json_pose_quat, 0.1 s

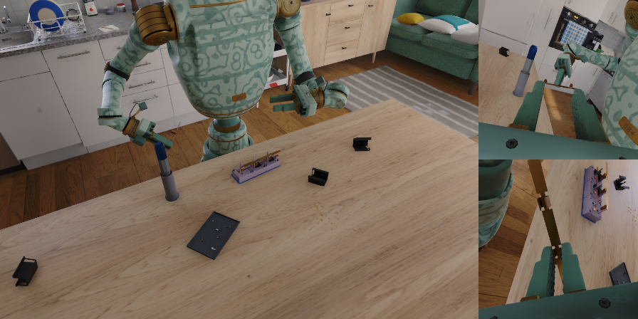R 198 -310 878, 30 72 -63, 64 34 69, 10. L 355 33 1016, -27 -96 2, -95 26 17, 34. Base. Camera 1122 -447 1517, -71 31 -63, 44 90 -5
{"right": {"position": [0.198, -0.310, 0.878], "rotation": [0.016, -0.381, -0.817, -0.432], "gripper": 0.010}, "left": {"position": [0.355, 0.033, 1.016], "rotation": [0.602, 0.471, -0.519, 0.381], "gripper": 0.034}, "base": [0.000, 0.000, 0.000]}

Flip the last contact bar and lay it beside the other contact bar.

{"right": {"position": [0.202, -0.274, 0.886], "rotation": [0.020, -0.376, -0.791, -0.483], "gripper": 0.000}, "left": {"position": [0.343, 0.030, 1.011], "rotation": [0.574, 0.418, -0.563, 0.422]}}
